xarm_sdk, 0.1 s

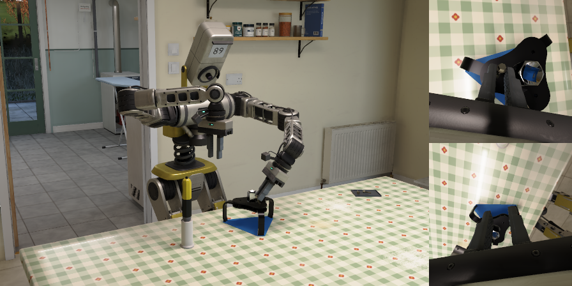R 438 -240 296, 0 0 -100, -95 -31 0, 24. L 491 -73 127, -29 -49 -82, -90 44 6, 14. Base. Camera 1661 -1254 703, -75 62 -23, 64 77 0
right.set_servo_cartesian([438.4, -239.9, 296.5, 180.0, 0.0, -72.2])
right.set_gripper_position(185)
left.set_servo_cartesian([491.0, -73.5, 126.6, 176.1, -34.4, -113.8])
left.set_gripper_position(104)
base.move(0.0, 0.0, 0.0)

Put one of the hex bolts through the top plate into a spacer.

left.set_servo_cartesian([490.1, -73.9, 125.6, 176.1, -34.3, -113.8])
left.set_gripper_position(0)
